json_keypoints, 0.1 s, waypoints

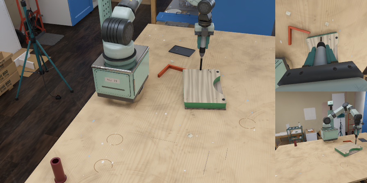R 348 280 956, 0 0 -100, 97 24 0, 31. Camera 557 -1236 1749, -30 76 -58, 94 34 -5
{"arm": {"points": [348.8, 279.8, 1075.8, 323.6, 273.9, 955.9, 373.3, 286.3, 955.8]}}

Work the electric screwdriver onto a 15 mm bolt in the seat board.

{"arm": {"points": [347.8, 279.8, 1077.1, 339.2, 277.6, 957.0, 358.6, 282.4, 957.2]}}
